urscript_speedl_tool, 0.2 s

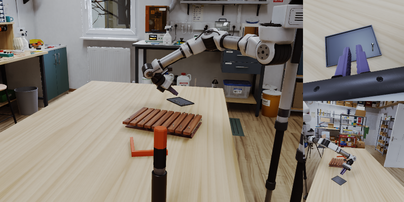R 140 430 1575, 68 63 37, 48 -1 -88, 12. Base. Camera 494, 0 29 96, 100 -1 0

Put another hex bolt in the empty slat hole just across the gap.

speedl(in_tool([-0.095, -0.068, 0.047, -0.02, 0.27, 0.04]), a=5)
rq_move(228)
set_base([0.000, 0.000, 0.00])
